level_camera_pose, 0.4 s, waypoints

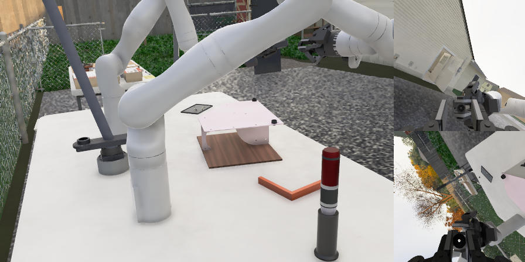R 333 158 1240, -49 10 86, -44 83 -35, 16. L 258 150 1300, 92 -25 -31, -40 -53 -75, 32. Camera 510, -2 32 95, 100 6 0
R583540560451510586456583465016 L565537575592475469460447425032

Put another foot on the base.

R583540560451510586456583465000 L573540567
